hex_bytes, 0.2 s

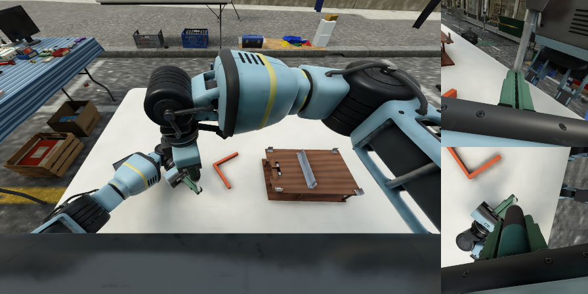R -73 350 212, 1 100 1, 27 1 -96, 33. L -77 514 220, 71 0 -70, -70 0 -71, 2. Base. Camera 614, 0 78 62, 100 0 0

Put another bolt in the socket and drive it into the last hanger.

800800800800800800FFF800800800800800800EFB800800800
